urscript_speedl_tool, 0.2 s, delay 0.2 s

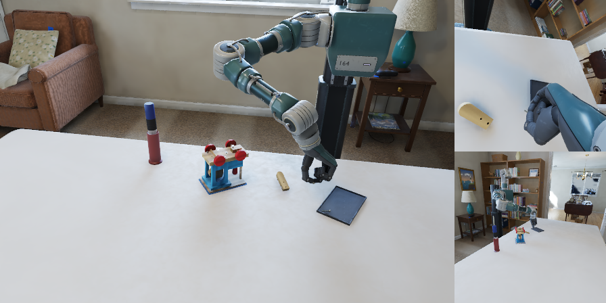R 258 615 851, -15 96 -26, 92 23 31, 0, tips 17 40 107, 19 52 109, 7 44 69, -10 41 62, -22 39 56. Base. Camera 662, 1 51 86, 100 -1 0

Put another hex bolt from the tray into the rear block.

speedl(in_tool([0.046, -0.085, -0.012, 0.41, -0.03, 0.92]), a=5)
rq_move(255)
set_thumb([0.000, 0.000, 0.000])
set_index([0.000, 0.000, 0.000])
set_middle([0.000, 0.000, 0.000])
set_ring([0.000, 0.000, 0.000])
set_little([0.000, 0.000, 0.000])
set_base([0.000, 0.000, 0.00])
